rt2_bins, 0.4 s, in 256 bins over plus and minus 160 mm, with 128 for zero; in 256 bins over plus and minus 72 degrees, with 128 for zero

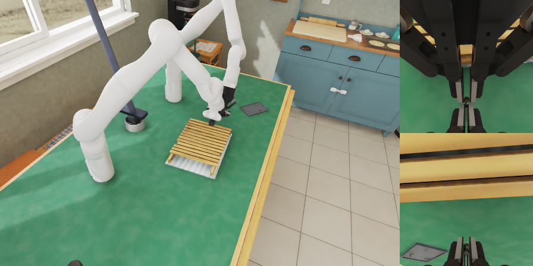R 401 205 81, 0 57 -82, -100 0 0, 7. L 402 248 77, 0 -44 -90, -100 0 0, 2. Camera 678 -801 889, -26 69 -67, 92 40 5

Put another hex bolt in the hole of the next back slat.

0 128 128 128 128 128 128 244 128 128 128 128 128 128 253
